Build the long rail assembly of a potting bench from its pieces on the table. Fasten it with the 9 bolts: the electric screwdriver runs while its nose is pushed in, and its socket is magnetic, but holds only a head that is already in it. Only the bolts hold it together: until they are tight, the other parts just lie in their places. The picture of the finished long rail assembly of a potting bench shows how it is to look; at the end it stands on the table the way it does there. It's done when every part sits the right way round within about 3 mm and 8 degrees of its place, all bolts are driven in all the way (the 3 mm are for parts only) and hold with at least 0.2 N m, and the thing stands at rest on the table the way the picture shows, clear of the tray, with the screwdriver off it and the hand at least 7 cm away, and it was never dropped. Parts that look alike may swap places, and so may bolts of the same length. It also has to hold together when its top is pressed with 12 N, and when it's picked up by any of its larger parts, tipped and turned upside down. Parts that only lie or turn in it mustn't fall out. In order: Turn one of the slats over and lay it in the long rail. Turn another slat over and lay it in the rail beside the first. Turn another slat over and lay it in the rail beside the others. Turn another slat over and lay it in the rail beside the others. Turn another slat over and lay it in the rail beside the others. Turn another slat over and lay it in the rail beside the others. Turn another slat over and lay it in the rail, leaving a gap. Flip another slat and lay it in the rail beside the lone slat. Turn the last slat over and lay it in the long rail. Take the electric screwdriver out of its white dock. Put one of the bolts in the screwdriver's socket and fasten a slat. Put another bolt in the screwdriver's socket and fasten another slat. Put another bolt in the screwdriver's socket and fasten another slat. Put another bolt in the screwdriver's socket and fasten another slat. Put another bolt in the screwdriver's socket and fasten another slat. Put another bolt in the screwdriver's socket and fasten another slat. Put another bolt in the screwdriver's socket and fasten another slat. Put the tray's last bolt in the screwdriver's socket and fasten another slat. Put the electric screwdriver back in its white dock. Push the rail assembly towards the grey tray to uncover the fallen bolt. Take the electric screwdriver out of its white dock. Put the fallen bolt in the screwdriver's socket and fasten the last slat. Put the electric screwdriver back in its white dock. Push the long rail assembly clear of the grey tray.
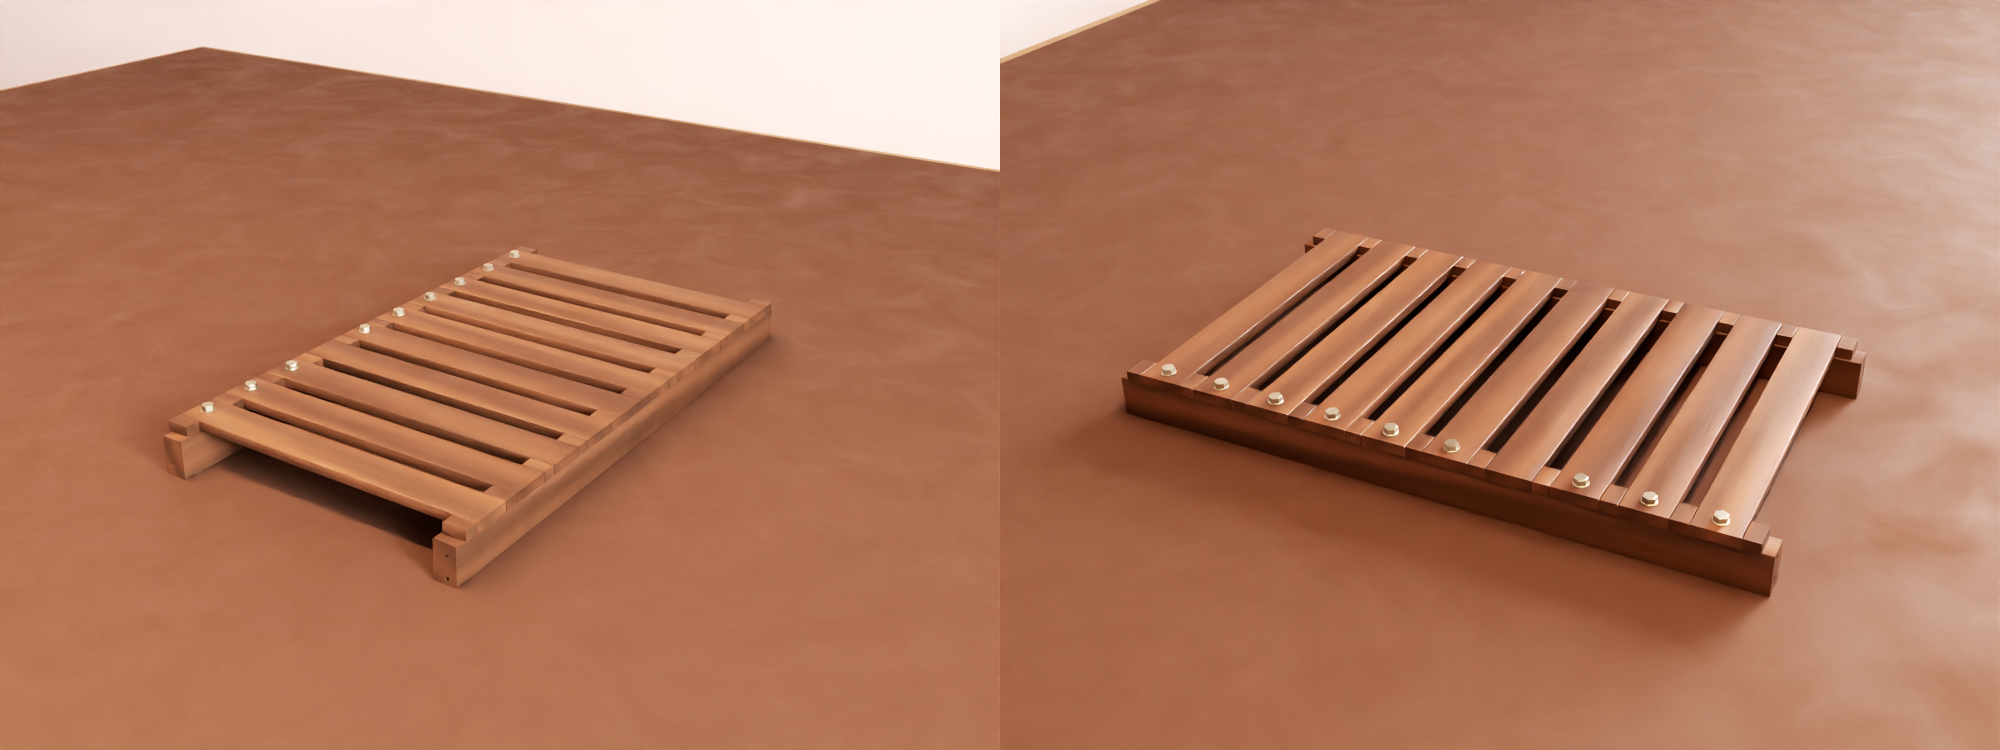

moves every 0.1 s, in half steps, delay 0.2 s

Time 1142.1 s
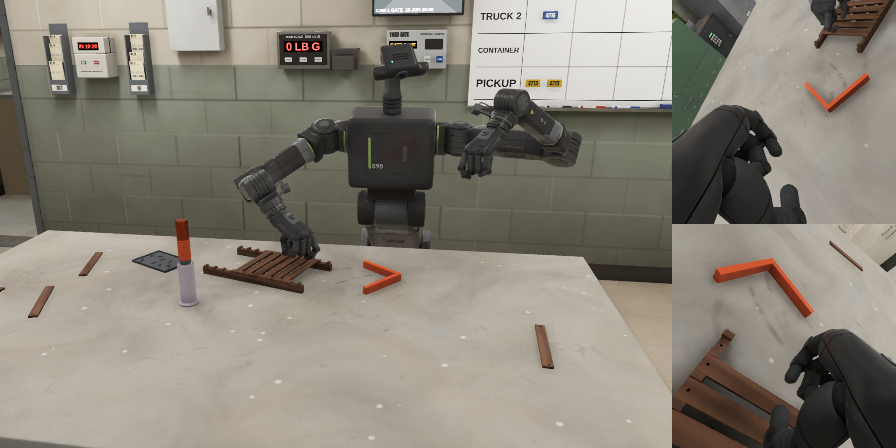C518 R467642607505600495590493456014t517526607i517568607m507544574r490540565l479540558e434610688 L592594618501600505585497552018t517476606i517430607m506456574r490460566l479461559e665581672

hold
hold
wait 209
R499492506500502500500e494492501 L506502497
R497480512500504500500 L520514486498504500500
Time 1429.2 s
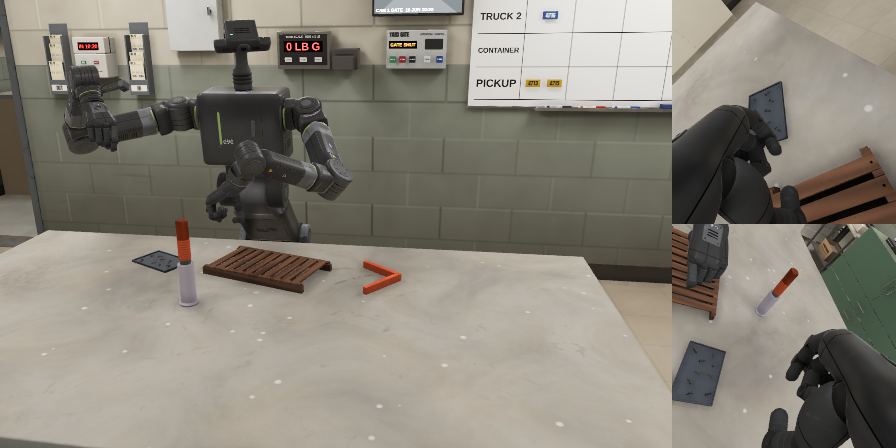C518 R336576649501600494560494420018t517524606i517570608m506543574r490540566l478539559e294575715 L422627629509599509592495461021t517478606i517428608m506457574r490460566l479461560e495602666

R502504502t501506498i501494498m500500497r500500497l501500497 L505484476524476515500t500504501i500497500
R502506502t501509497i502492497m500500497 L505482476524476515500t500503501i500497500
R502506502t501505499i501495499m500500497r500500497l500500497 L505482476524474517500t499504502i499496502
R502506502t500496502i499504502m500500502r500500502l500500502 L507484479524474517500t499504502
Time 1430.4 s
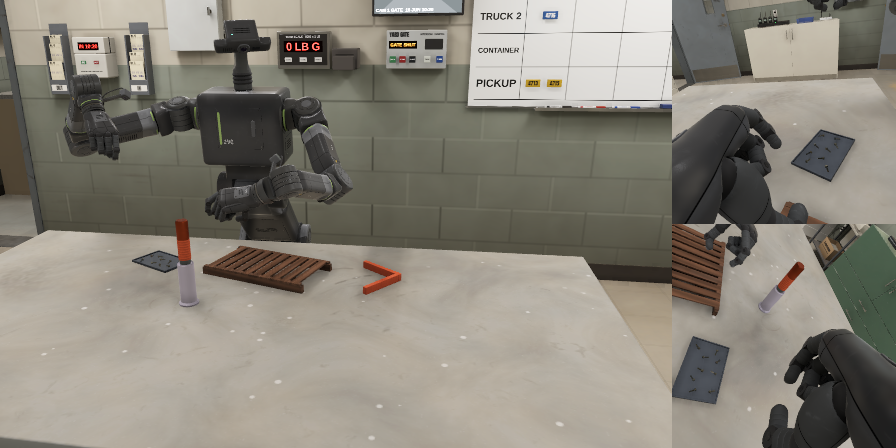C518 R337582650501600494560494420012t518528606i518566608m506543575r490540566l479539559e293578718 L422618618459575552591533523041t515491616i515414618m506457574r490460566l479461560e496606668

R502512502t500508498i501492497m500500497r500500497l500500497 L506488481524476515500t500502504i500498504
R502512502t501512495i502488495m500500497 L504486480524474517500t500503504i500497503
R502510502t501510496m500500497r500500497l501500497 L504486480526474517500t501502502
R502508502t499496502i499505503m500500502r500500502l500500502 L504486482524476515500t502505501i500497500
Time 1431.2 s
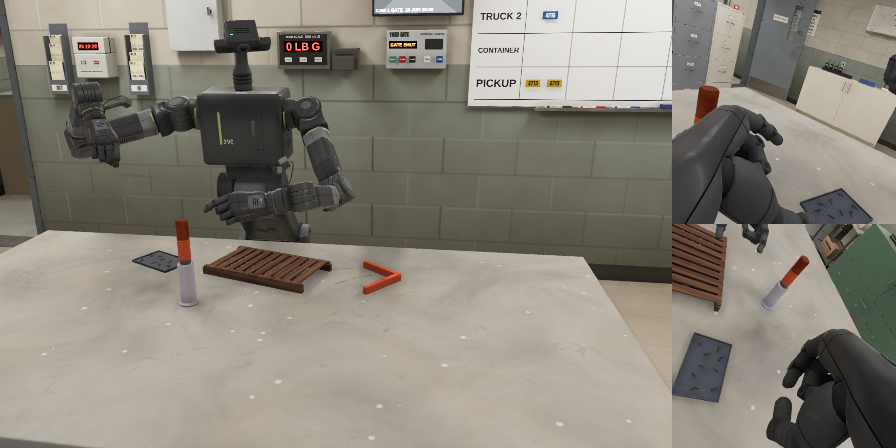C518 R337588649501600494559494420004t517533605i518562607m506543573r490540565l479539558e292580720 L422612610426542553567535566053t516500624i515407625m506457574r490460566l479461560e497613674

R502504502l500500501 L504486482524474517500t500503500
R502504502500500500500 L506486485524476515500t500504500i500495500
R502504502t500501500i500499500 L506486485524476515500i500497500
R502504502 L504488482526474517500t500504500i500496500
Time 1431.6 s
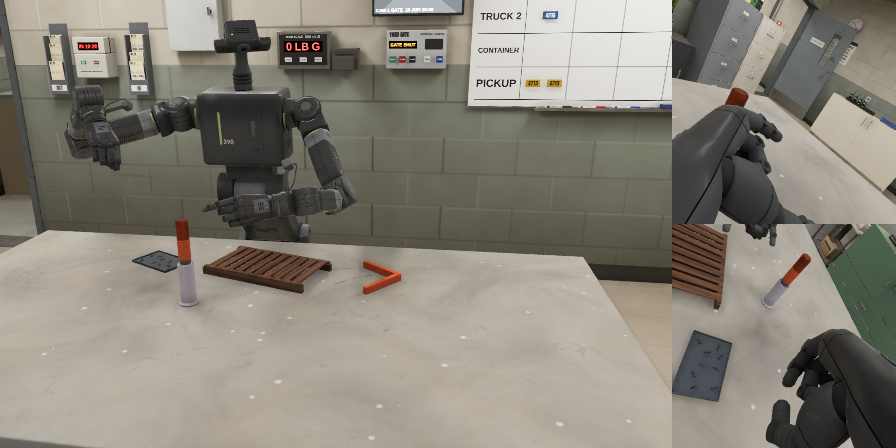C518 R337589649501600493560494420005t517532606i518562608m506543574r490540566l479539560e292581722 L421609606413524544549528582060t515505624i515402625m506457574r490460566l479461560e500617678

R502502502 L504486484526474517500
L504484484524474517500t500504499i500497499
R502500502 L504486486522478515500t500502500
R502502500 L501488490519482512500t500503499i500497499
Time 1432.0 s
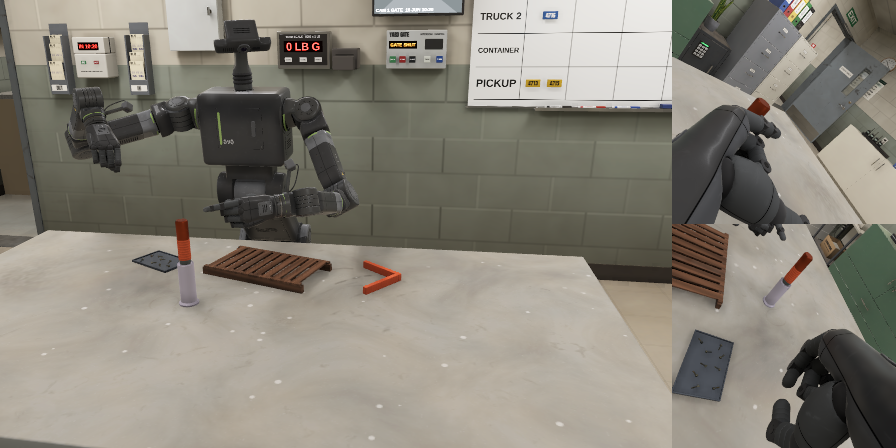C518 R337591650501600493560494420004t517533606i518561608m506543574r490540566l479539560e292581722 L421605602405506530531516594067t515509624i515397625m506457574r490460566l479461560e501621683

L501492494511488507500
R502500500 Li500499500
hold
hold
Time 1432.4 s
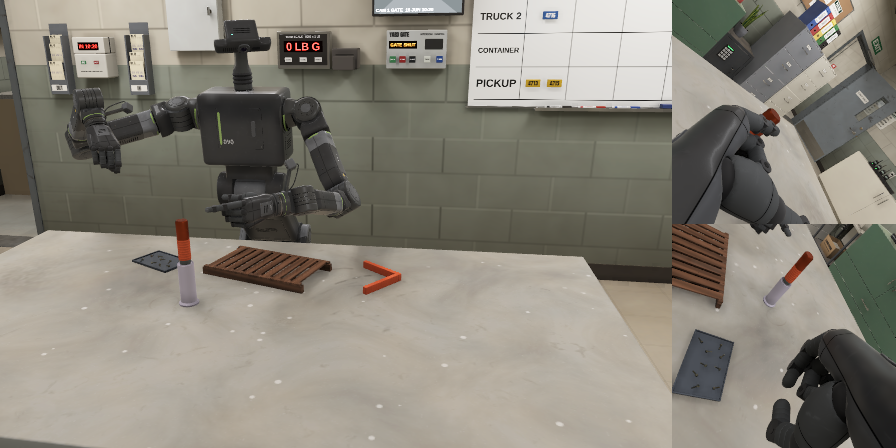C518 R337591649501600493560494420004t517533606i518561608m506543574r490540566l479539560e292582722 L421603600402497519519507598072t515512623i515394623m506457574r490460566l479461560e502623685

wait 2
Lt502498501i500501500
Lt524483503i502507501m500498506r500500502
Lt552454494i505517496m499490516r499499510l499499505
Lt556425474i506520485m498478528r498488525l496493514
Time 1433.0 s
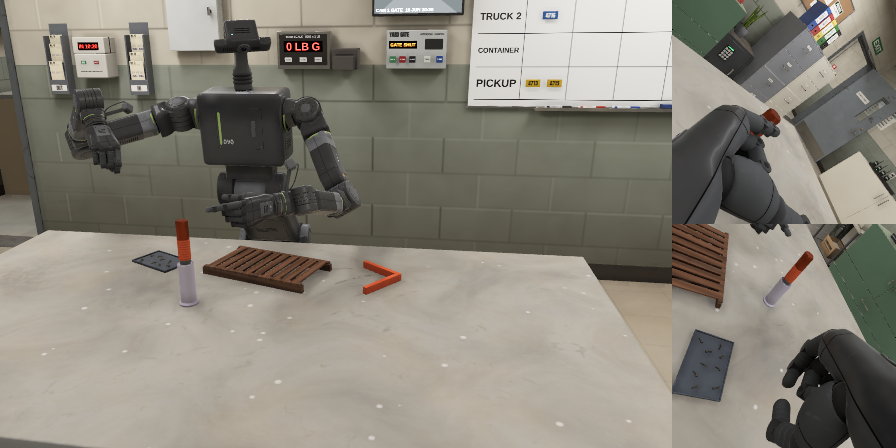C518 R337591649501600493560494420004t517533606i518561608m506543574r490540566l479539560e292582722 L421603600402497519519507598070t517511623i515396624m506457574r490460566l479461560e503623685

Lt526411456i505519482m498468526r497471533l492485524
Li503506486m499475518r498470525l492474525
Lt487467480m501486508r499474514l493478516
Lt491490495i501498498m501490504r500486505l495489506
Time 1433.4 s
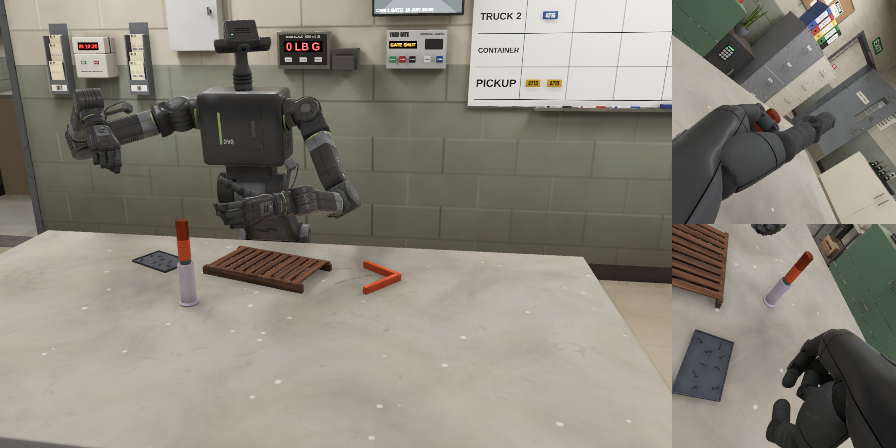C518 R337591649501600493560494420004t517533606i518561608m506543574r490540566l479539560e292582722 L421603600402497519519507598000t578425591i522421609m504430605r488442597l475450580e503623685

Lt495496498l497495501
Ll499497501
B500502500
B501511498
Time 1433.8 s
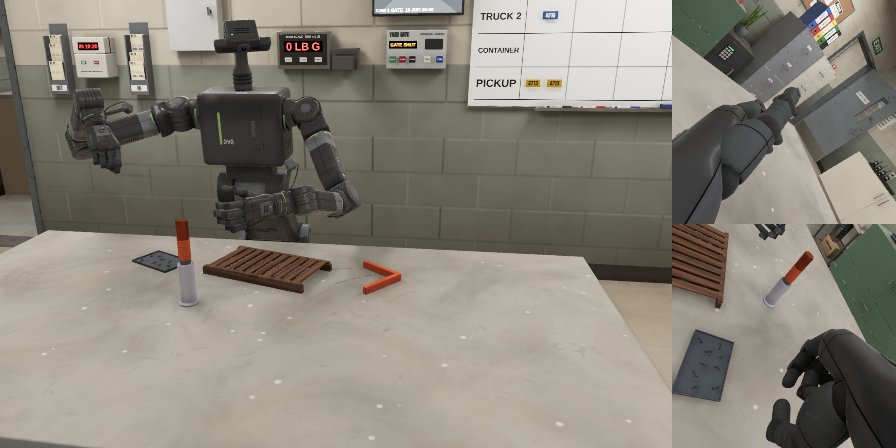C518 R337591649501600493560494420004t517533606i518561608m506543574r490540566l479539560e292582722 L421603600402497519519507598000t566405581i523420605m505417611r487422606l468433591e502623685

B502524496
B503532495
B503529496
B501517497
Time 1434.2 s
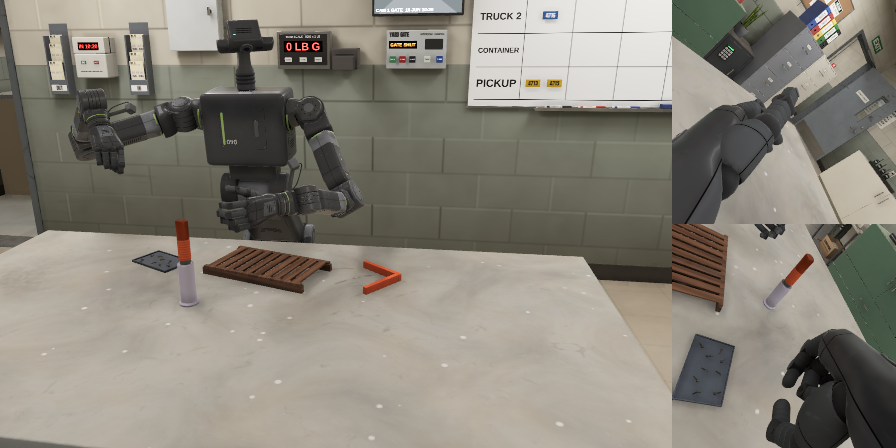C518 R341592649501600493559494419004t517533606i518561608m506543574r490540566l479539560e297582721 L425603598402497520520507598000t565405580i523420605m505416611r487422606l468431591e507623684

hold
L483492508500500498500
R487500507
hold
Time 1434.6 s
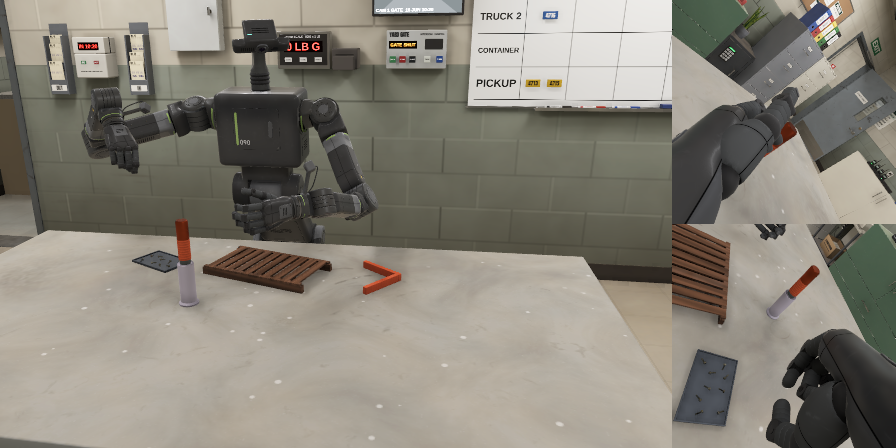C518 R349591647500600493558494419004t517533606i518561608m506543574r490540566l479539560e304582721 L432603596402496521521507598000t565405580i523420605m505416611r487422606l468431591e514623681

hold
hold
hold
hold
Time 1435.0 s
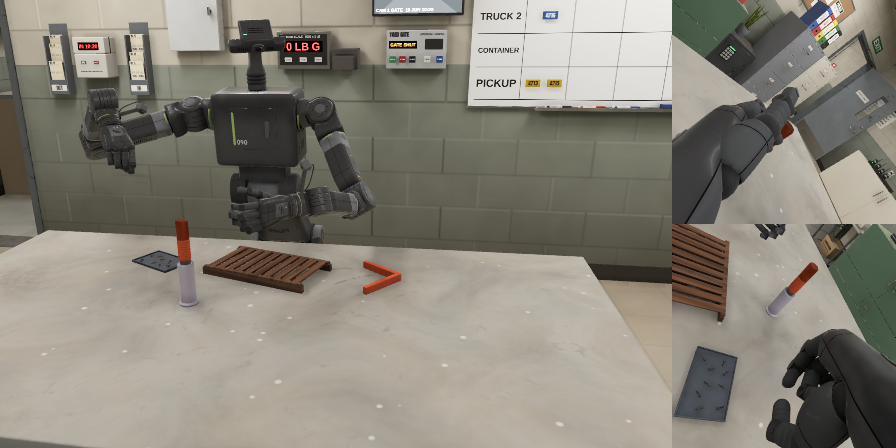C518 R348591648501600493558494419004t517533606i518561608m506543574r490540566l479539560e304582721 L431603597402497521520506598000t565405580i523420605m505416611r487422606l468431591e514622681

hold
hold
hold
hold
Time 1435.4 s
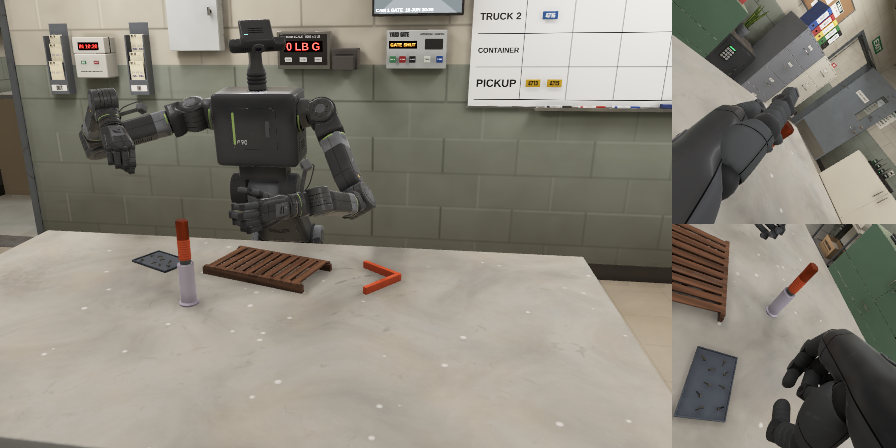C518 R348591648501600493558494419004t517533606i518561608m506543574r490540566l479539560e304582721 L431603597402497521520506598000t565405580i523420605m505416611r487422606l468431591e514622681

hold
hold
hold
L502496502
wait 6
L500498500
L501498494
L504500484500498500500
L505502470
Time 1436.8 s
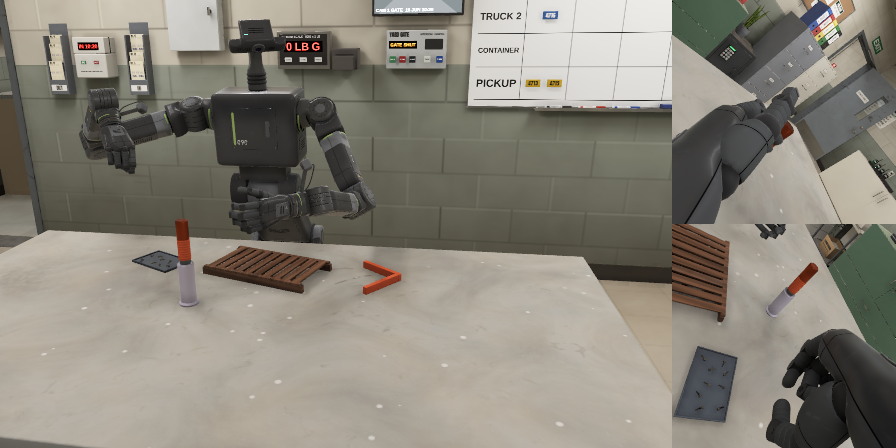C518 R348591648501600493558494419004t517533606i518561608m506543574r490540566l479539560e304582721 L431603596402497521520506598000t565405580i523420605m505416611r487422606l468431591e514622681

L507504459498496500500
L506506450498494500500
L507508444
L503510442500496498500
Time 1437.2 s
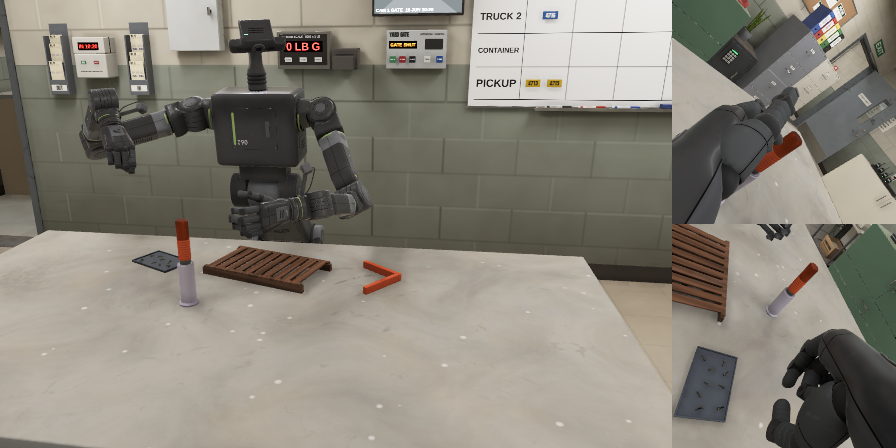C518 R348591648501600493558494419004t517533606i518561608m506543574r490540566l479539560e304582721 L432604589402497519518507598000t565405580i523420605m505416611r487422606l468431591e511621678

L499510443500496498500
L494510445
L490508448500498500500
L483508456
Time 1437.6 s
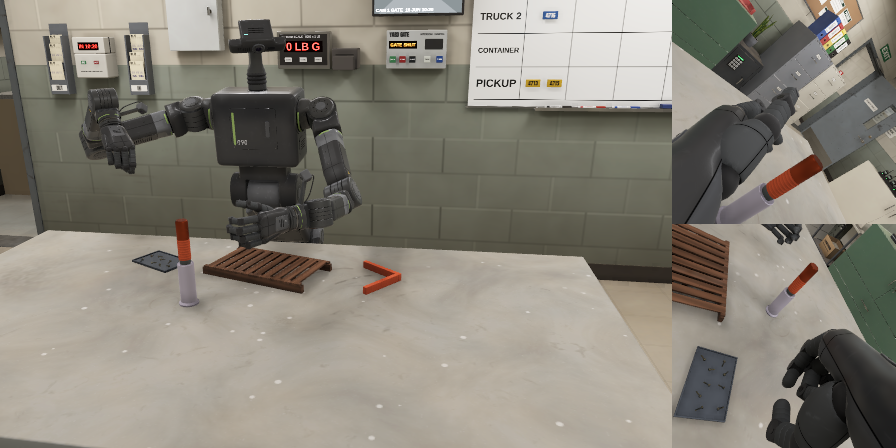C518 R348591648501600493558494419004t517533606i518561608m506543574r490540566l479539560e304582721 L432606577401497516516507598000t565405580i523420605m505416611r487422606l468431591e503616671

L478508465
L473506473502500500500
L472504481502502500500
L471502489500504500500
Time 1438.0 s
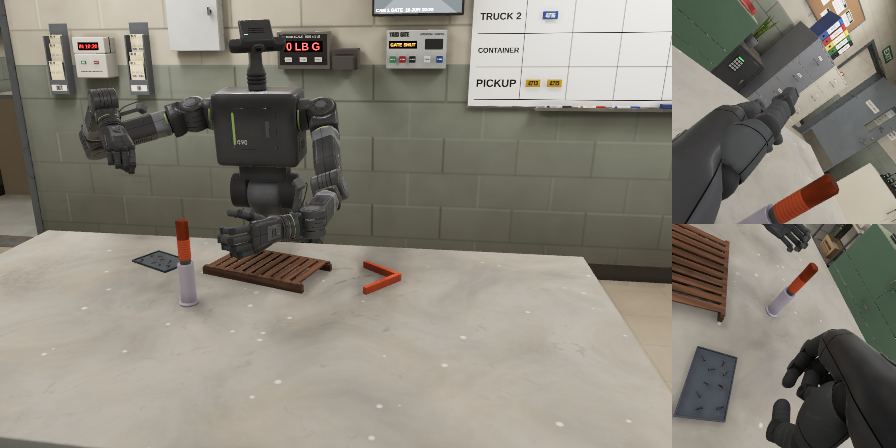C518 R348591648501600493558494419004t517533606i518561608m506543574r490540566l479539560e304582721 L427609567401497516516506599000t565405580i523420605m505416611r487422606l468431591e491605661

L470502495500504500500
L474500501
L477500503500502500500
L483500504
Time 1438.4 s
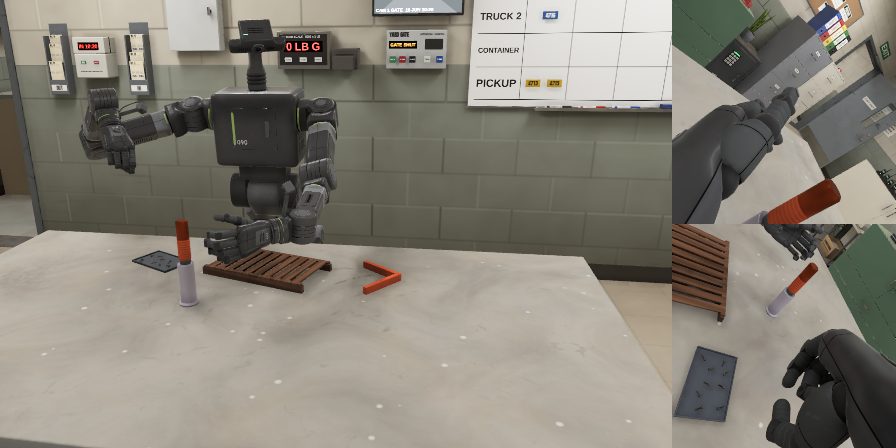C518 R347591648501600493558494419004t517533606i518561608m506543574r490540566l479539560e304582721 L421610565402496519519506598000t565405580i523420605m505416611r487422606l468431591e485597657

L489496505500502500500
hold
hold
hold
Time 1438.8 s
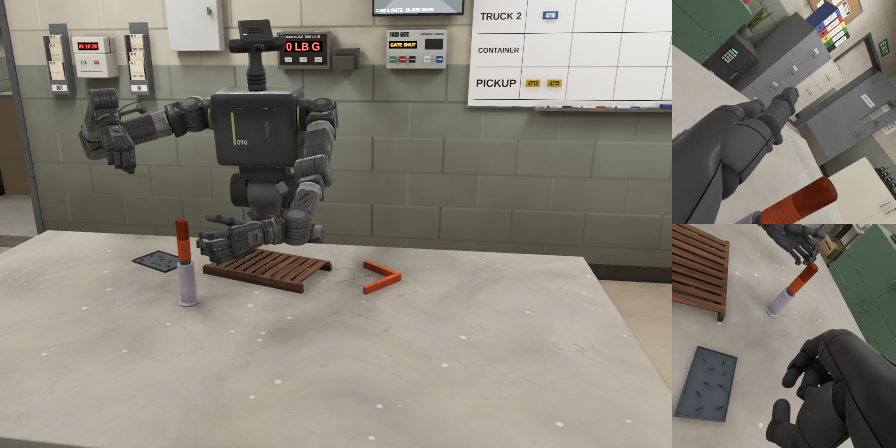C518 R347591648501600493558494419004t517533606i518561608m506543574r490540566l479539560e304582721 L418610566402496520520506598000t565405580i523420605m505416611r487422606l468431591e482594656

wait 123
L496496504
L479496508500500502500
L460498513
L439500519
L427500522498500500500
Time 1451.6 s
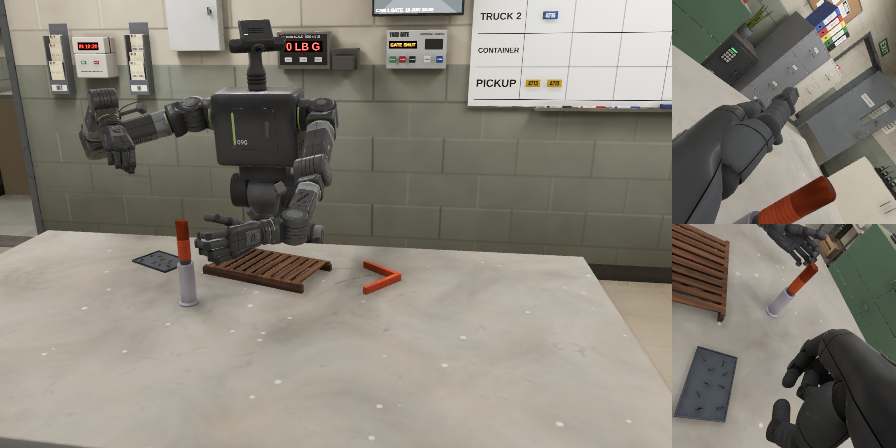C518 R348591648501600493558494419004t517533606i518561608m506543574r490540566l479539560e304582721 L416610566402496520520506598000t565405580i523420605m505416611r487422606l468431591e481594656

L427496522
L439496521
L457496527
L474496535e513550524
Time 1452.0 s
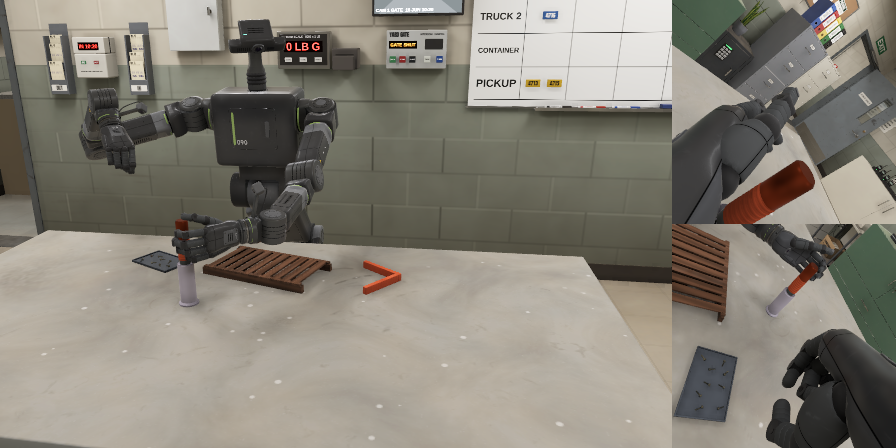C518 R347591648501600493558494419004t517533606i518561608m506543574r490540566l479539560e304582721 L402610569402496520520507598000t565405580i523420605m505416611r487422606l468431591e475598659

L487496539
L494496534
L498498520
hold
